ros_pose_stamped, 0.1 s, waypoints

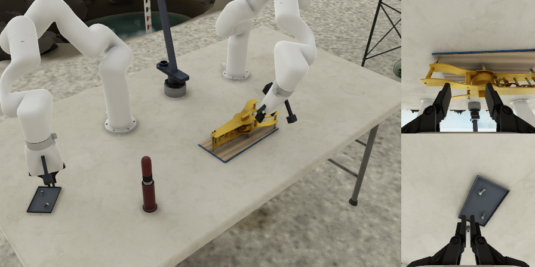R 262 -715 73, 1 0 -100, -33 -94 -1, 6. L 498 47 121, -39 0 -92, 0 -100 0, 60. Camera 1324 -1012 1020, -60 53 -60, 65 76 2
right_pose: {position: {x: 0.2617, y: -0.7150, z: 0.0734}, orientation: {x: -0.986, y: 0.167, z: -0.003, w: 0.002}}
right_gripper: {position: 0.0062}
left_pose: {position: {x: 0.4975, y: 0.0472, z: 0.1213}, orientation: {x: -0.980, y: 0.001, z: 0.198, w: 0.002}}
left_gripper: {position: 0.0605}

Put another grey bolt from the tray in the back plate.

right_pose: {position: {x: 0.2778, y: -0.6422, z: 0.0987}, orientation: {x: -0.985, y: 0.171, z: -0.002, w: 0.002}}
right_gripper: {position: 0.0005}
left_pose: {position: {x: 0.4975, y: 0.0471, z: 0.1213}, orientation: {x: -0.980, y: 0.001, z: 0.198, w: 0.002}}
